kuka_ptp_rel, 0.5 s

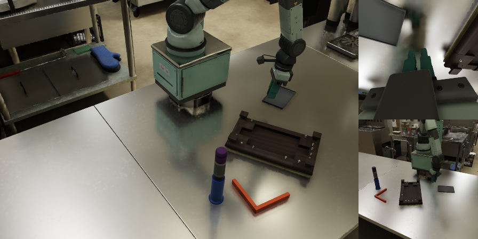R joints -28 47 18 122 -37 27 24, 274 204 85, -8 -15 -99, 79 -61 3, 13. Camera 972 -709 882, -63 42 -65, 56 83 0

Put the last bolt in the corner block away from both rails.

PTP_REL {A1 -6.77, A2 4.79, A3 4.12, A4 -8.03, A5 -6.51, A6 15.31, A7 -16.20}
GRIP(15.0)
